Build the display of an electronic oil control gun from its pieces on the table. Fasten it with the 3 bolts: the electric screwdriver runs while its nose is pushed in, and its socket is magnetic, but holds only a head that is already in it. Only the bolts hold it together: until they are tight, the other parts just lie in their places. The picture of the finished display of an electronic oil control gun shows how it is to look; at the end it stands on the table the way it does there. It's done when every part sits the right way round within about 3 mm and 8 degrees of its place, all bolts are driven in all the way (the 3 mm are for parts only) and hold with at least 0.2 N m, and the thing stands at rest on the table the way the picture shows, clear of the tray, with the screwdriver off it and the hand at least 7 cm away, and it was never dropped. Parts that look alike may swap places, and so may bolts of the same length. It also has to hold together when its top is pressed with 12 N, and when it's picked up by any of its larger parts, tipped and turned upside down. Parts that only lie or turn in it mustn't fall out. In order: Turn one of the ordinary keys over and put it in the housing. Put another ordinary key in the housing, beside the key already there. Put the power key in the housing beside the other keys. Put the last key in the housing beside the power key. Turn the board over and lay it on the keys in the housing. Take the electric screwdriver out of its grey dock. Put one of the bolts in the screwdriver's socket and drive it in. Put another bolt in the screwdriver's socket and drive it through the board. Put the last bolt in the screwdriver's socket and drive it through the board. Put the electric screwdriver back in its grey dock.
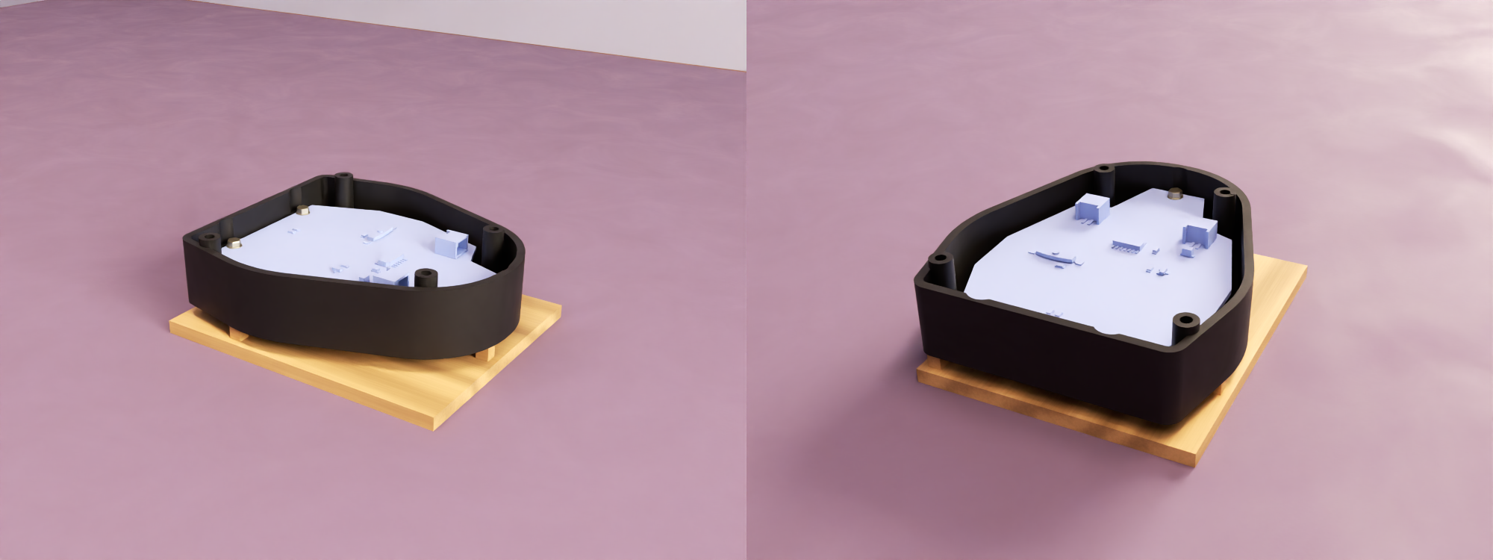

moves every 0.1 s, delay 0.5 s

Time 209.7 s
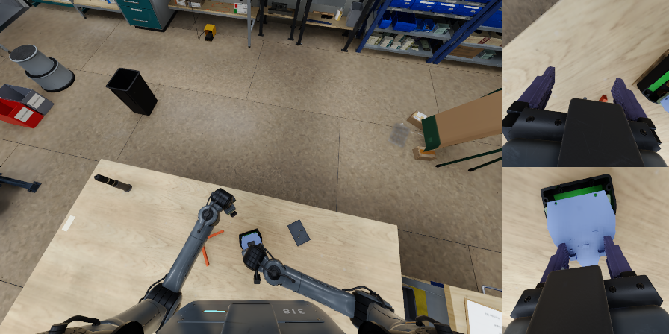C568 R504722233500600501596499529058e585646199 L472719285501600500558500419094e435649203 E500569

hold
hold
hold
hold
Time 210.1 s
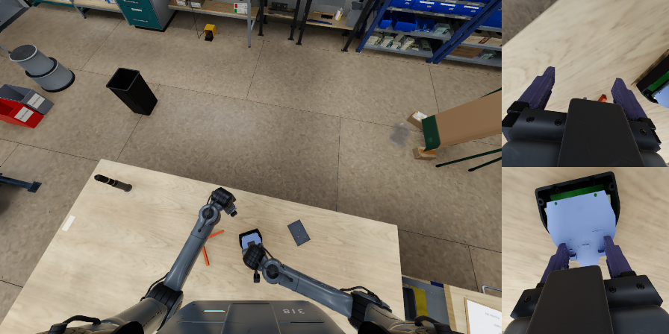C568 R504727233500600501596499529058e584646198 L473719285501600499559499419094e435649204 E500569

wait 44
R500500500
hold
R500501501
R500502502
R499502502
R499502503
R499502504
R499501505
R498501504
